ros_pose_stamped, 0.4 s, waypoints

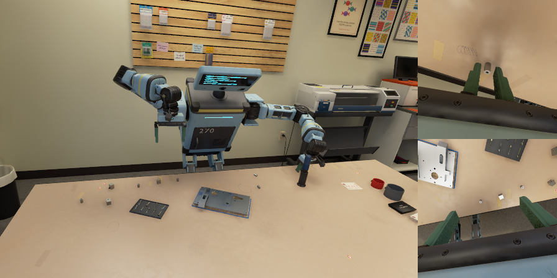R 415 -311 291, 0 0 -100, 0 -100 0, 110. L 333 505 25, -36 -9 -93, 25 -97 0, 24. Base. Camera 1453 -442 731, -88 27 -38, 26 96 7
right_pose: {position: {x: 0.4154, y: -0.3111, z: 0.2915}, orientation: {x: 1.000, y: 0.000, z: 0.001, w: 0.001}}
right_gripper: {position: 0.1100}
left_pose: {position: {x: 0.3328, y: 0.5047, z: 0.0245}, orientation: {x: 0.974, y: 0.126, z: -0.188, w: 0.023}}
left_gripper: {position: 0.0237}
base: {forward: 0.0000, left: 0.0000, turn_left: 0.000}

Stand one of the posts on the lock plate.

left_pose: {position: {x: 0.3328, y: 0.5047, z: 0.0233}, orientation: {x: 0.974, y: 0.127, z: -0.188, w: 0.023}}
left_gripper: {position: 0.0067}
